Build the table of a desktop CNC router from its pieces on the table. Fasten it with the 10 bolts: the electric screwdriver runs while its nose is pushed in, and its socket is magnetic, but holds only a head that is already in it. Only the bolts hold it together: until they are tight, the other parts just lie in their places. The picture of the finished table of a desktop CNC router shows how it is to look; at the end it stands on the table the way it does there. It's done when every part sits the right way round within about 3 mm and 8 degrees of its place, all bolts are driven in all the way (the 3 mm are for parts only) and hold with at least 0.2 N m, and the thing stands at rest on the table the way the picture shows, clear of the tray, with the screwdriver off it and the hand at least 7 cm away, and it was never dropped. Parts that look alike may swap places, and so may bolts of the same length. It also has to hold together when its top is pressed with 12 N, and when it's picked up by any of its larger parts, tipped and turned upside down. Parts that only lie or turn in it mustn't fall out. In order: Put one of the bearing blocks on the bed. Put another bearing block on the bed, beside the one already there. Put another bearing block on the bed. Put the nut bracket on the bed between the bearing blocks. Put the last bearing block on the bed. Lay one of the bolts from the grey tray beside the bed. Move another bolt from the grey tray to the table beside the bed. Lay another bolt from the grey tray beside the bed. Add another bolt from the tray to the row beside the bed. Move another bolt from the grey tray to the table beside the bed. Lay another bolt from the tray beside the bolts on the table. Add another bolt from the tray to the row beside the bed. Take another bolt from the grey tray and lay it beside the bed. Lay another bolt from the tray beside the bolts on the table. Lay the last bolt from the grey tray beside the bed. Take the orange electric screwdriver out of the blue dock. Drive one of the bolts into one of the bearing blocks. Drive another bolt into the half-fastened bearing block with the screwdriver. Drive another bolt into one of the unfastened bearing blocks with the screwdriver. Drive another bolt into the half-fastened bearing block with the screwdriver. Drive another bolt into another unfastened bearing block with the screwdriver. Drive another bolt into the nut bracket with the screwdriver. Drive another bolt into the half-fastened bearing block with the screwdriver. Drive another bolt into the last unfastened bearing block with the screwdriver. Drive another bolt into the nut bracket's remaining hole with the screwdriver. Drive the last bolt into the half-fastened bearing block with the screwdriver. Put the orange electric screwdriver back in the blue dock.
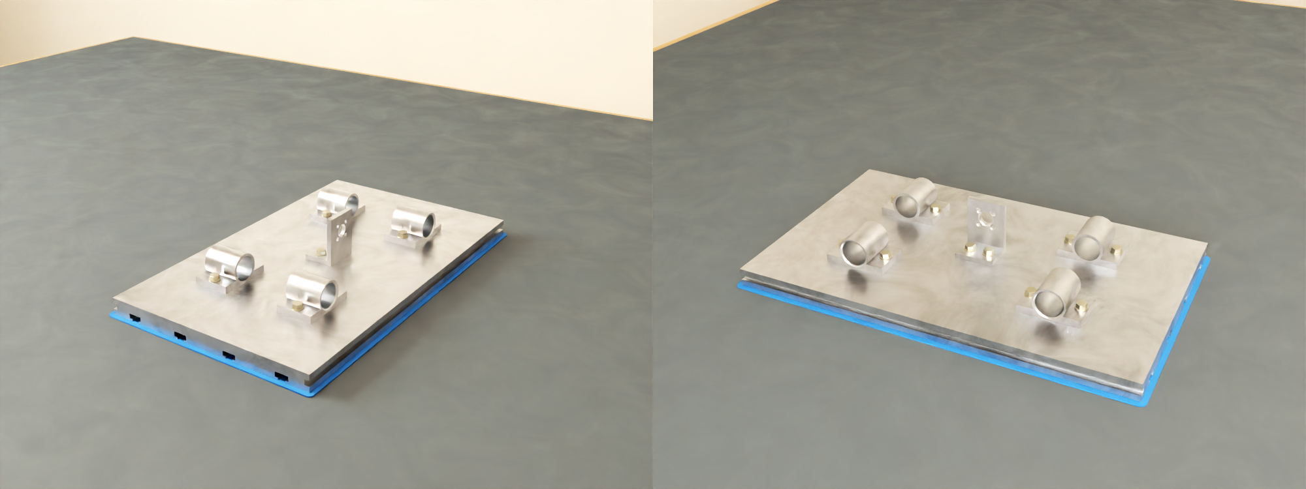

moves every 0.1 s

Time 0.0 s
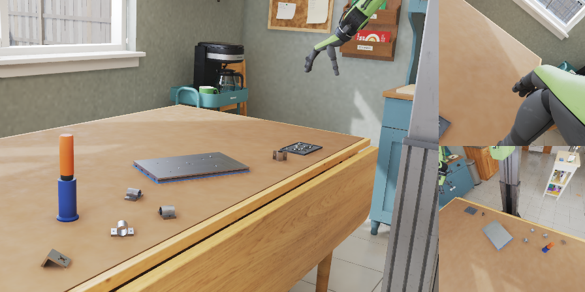C514 R599550736500600500417500555096t515488623i521606624m504606625r487607622e659444704

hold
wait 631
B500500502
R498499499 B500500507
R494497498500499500500 B500500514
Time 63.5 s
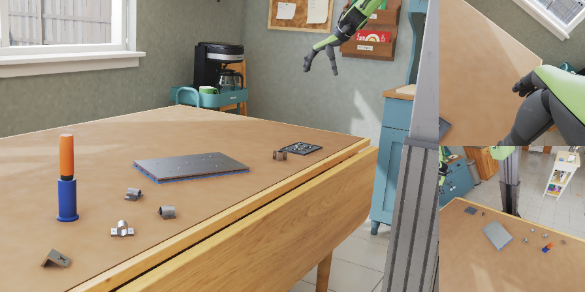C514 R596550736500600500416500554096t515488623i521606624m504606625r487607622e658444704

R489494497500497499500 B500500521
R486493496500497499500 B500500528
R486494495500497499500 B500500534
R488494494500497499500 B500500541
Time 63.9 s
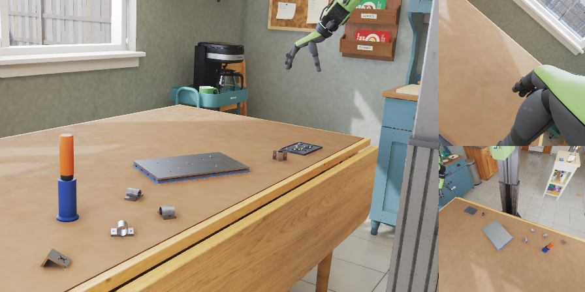C514 R580547732501600500410501544096t515488623i521606624m504606625r487607622e644441708

R489493494500497499500 B500500547
R489493494499497499500 B500500552
R489494494 B500500557
R490495494500498499500 B500500563
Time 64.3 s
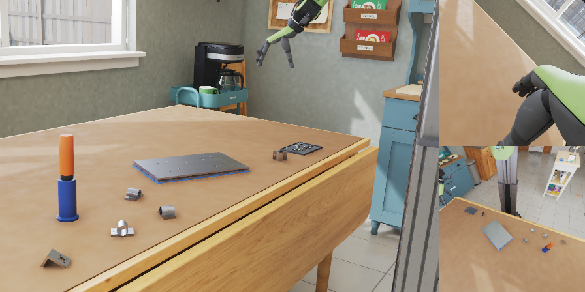C514 R550545720503600500403503524096t515488623i521606624m504606625r487607622e619437711

R491495494500498499500 B500500567
R492495493500498499500 B500500571
R493496493500498499500 B500500575
R494496494501498499500 B500500578
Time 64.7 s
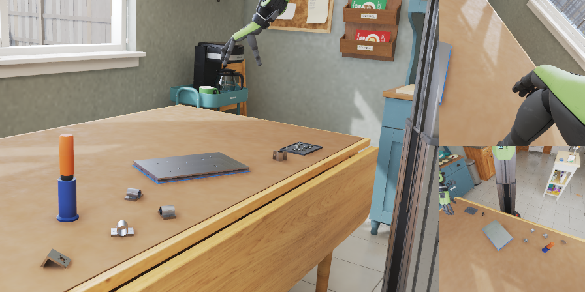C514 R523543702504600501400504502096t515488623i521606624m504606625r487607622e586434707

R495497494 B500500580
R495497495500499499500 B500500583
R496497495500499499500 B500500585
R497498496 B500500586
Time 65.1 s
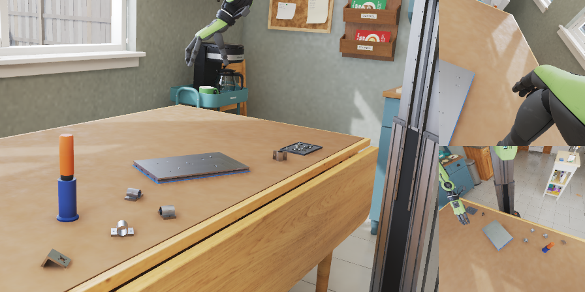C514 R494542673505600503403506476096t515488623i521606624m504606625r487607622e553432694

R499499496 B500500586
R500499498 B500500586
B500500585
B500500584
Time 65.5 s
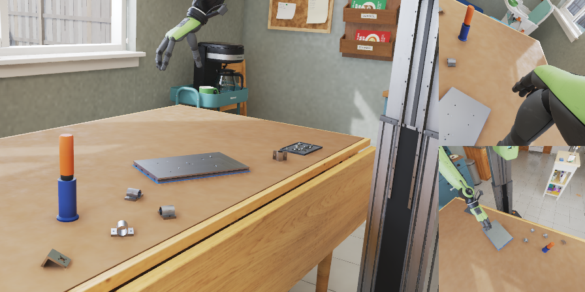C514 R473542633504600504414506449096t515488623i521606624m504606625r487607622e526431673

R501500501 B500500582
R501501503 B500500579
R501501504 B500500577
R501502505499501501500 B500500574
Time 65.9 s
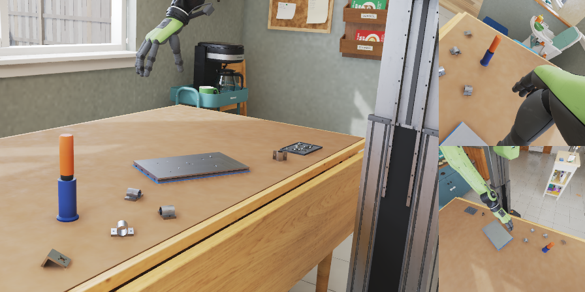C514 R465542599503600505428505431096t515488623i521606624m504606625r487607622e507432650

R501502506 B500500569
R501503508499501500500 B500500564
R500503509499502500500 B500500560
R499504510499502501500 B500500554
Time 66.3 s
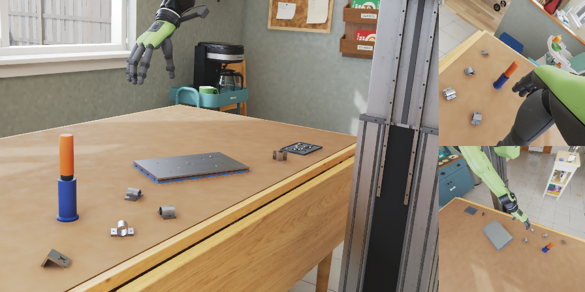C514 R463543573502600503441504420096t515488623i521606624m504606625r487607622e497434631

R499504510499502501500 B500500549
R498504511499502501500 B500500543
R498505511499503500500 B500500537
R497506512499503500500 B500500530
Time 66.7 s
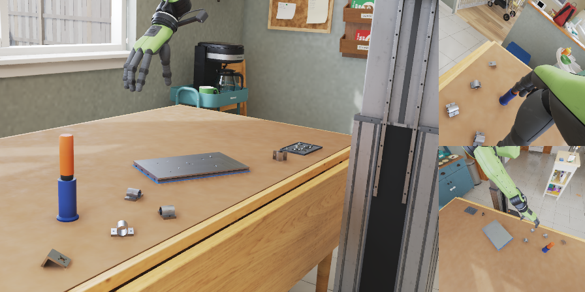C514 R464546559501600502448502415096t515488623i521606624m504606625r487607622e493438620

R497506512499503500500 B500500523
R497506513499503501500 B500500517
R496506513499503501500 B500500510
R496506513499503500500
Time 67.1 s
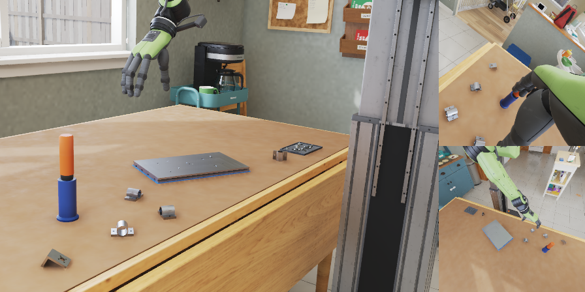C514 R463548557500600500448501415096t515488623i521606624m504606625r487607622e492442619

R496506512
R497504509500502500500
R498503505
hold
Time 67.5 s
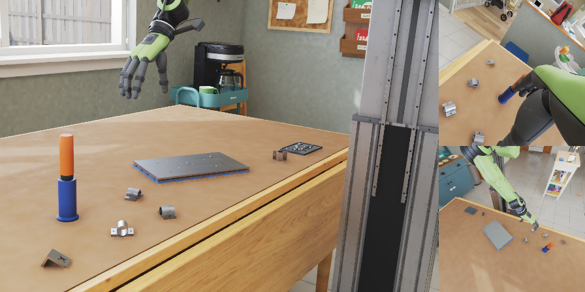C514 R462550561500600500446500416096t515488623i521606624m504606625r487607622e493444622

hold
hold
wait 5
R500506500e500506500
R500514500e500515500
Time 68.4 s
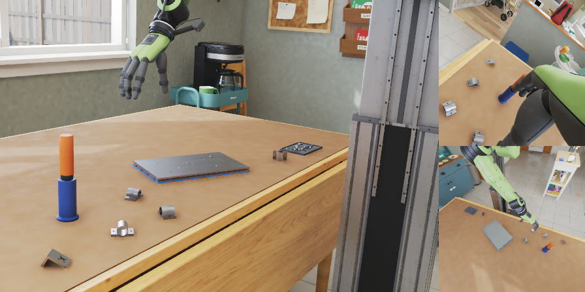C514 R462550561500600500446500416096t515488623i521606624m504606625r487607622e493445622

R500522500e500522500
R500525499e500525499
R500524499e500524499
R499520499e500520499
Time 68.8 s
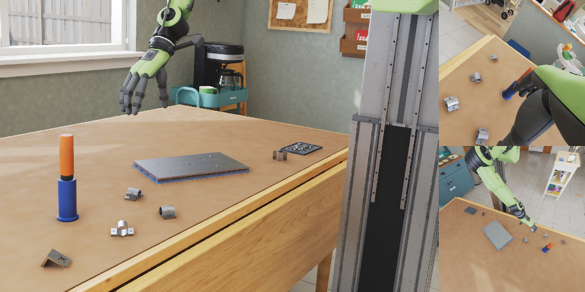C514 R462561561501600500446501416096t515488623i521606624m504606625r487607622e493454622

R499511499
hold
R501499500
hold
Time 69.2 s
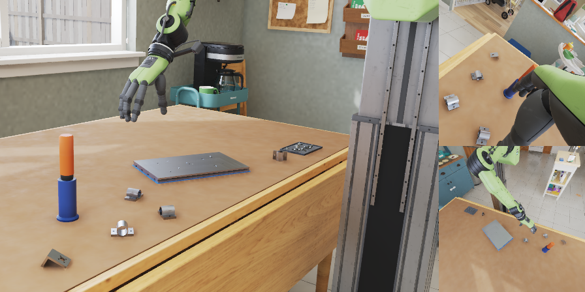C514 R461564561500600500446500416096t515488623i521606624m504606625r487607622e493457622

hold
hold
hold
R500503500
R500510500e500510500
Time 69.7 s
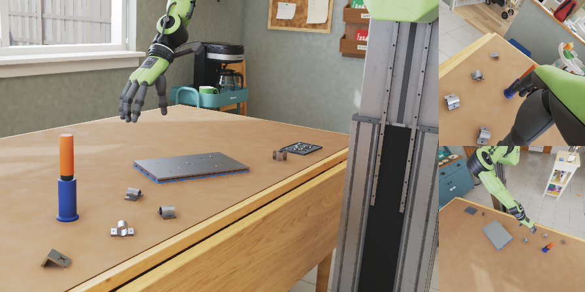C514 R462565561500600500446500416096t515488623i521606624m504606625r487607622e493458622

R500518500e500518500
R500524499e500524499
R500525499e500525499
R500523499e500523499
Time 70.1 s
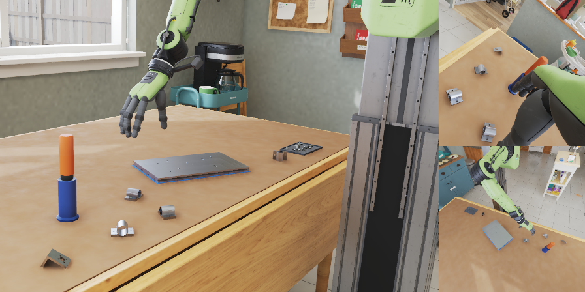C514 R462574561501600500446501416096t515488623i521606624m504606625r487607622e493467622

R500516499
hold
hold
hold
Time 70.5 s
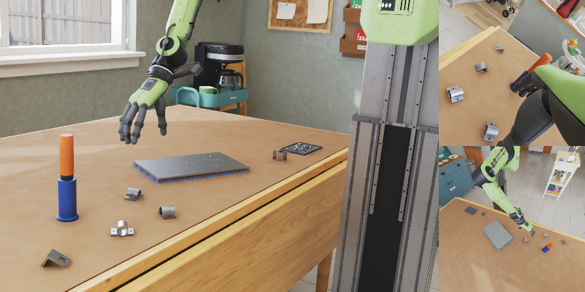C514 R462577561500600500446500416096t515488623i521606624m504606625r487607622e493471622

hold
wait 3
Ri499500500m500492500r500498500
Ri497500500m500470494r500475500
Ri495500500m501447474r501445484
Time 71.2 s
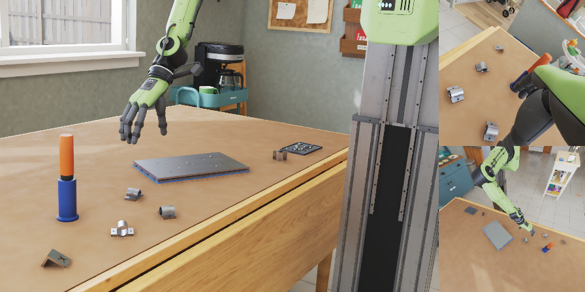C514 R462577561500600500446500416096t515488623i520606624m504595625r487600622e493471622

Ri495500500m502448453r502440459
Rm502469457r503461446
Rr501488463
Rr501499483
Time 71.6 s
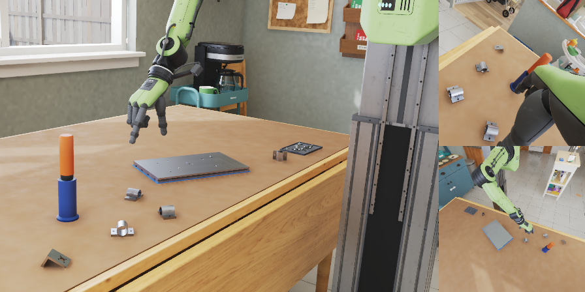C514 R462577561500600500446500416072t515488623i515605624m506544577r490540571e493471622

Rm500500498r500500495
hold
hold
hold
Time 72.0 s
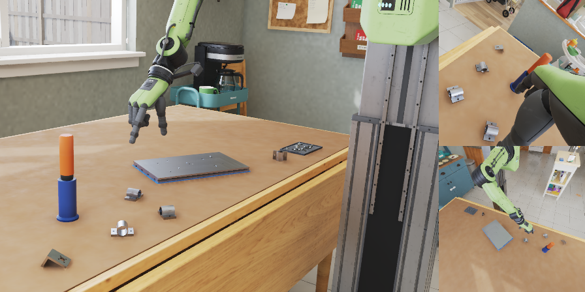C514 R462577561500600500446500416072t515488623i515605624m506544575r490540566e493471622

R499500501499501501500t500507502i500487502
R496500504498502503500t500512502i500483502
R494500506497504505500t500511501i500485501
R492501507496506507500t500511500i500489500
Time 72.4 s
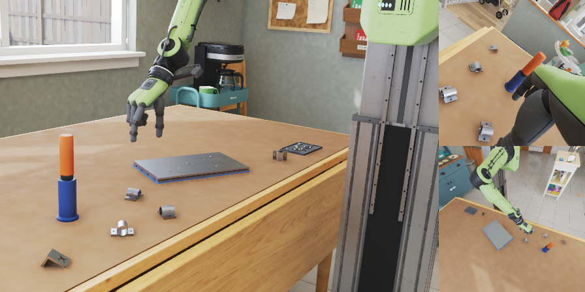C514 R459577562495600497442495419052t515499625i515588626m506544575r490540566e495474626

R493502506495508508500t500509500i500489500
R495504505494509508500t500510500i500489500
R499507500493511509500t500510500i500496500
R504509493493513509500t500509500i500496500
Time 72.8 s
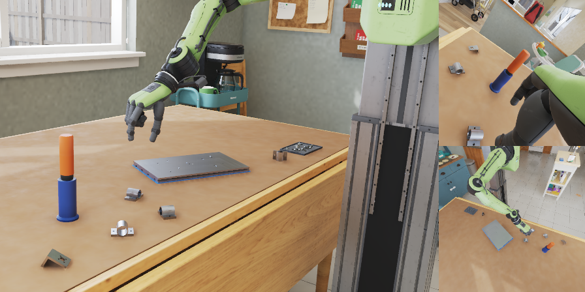C514 R457579563482598489432480429035t515511625i515578626m506544575r490540566e504489638

R508510485494514507500t500509500
R510511478496516505500t500505499i501489498m500500499r500500499
R510516474498517502500t501518497i502477495m500500497r500500497
R510523472501516498500t502528492i503470490
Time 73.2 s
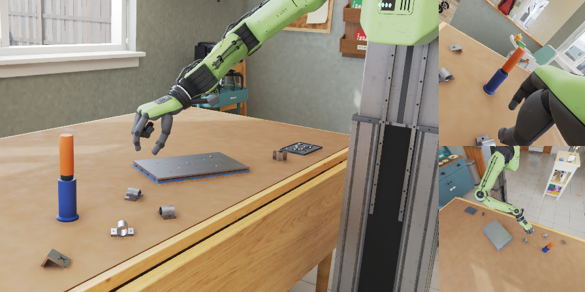C514 R461585554474596490419473448013t516525623i516561623m506544573r490540564e521520639

R511528472502514494500t500498500i499508501m500500501r500500501
R514530473503511491500t499488502
R517528474503507490500i498522506
R518525475503504491500
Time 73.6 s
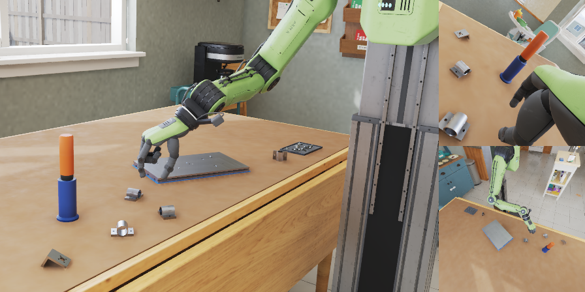C514 R467596544484599497410484459023t515521624i515573625m506543574r490540566e533542621

R517521477502502492500
R516517479501501493500
R515513481501500494500
R513509483501500495500
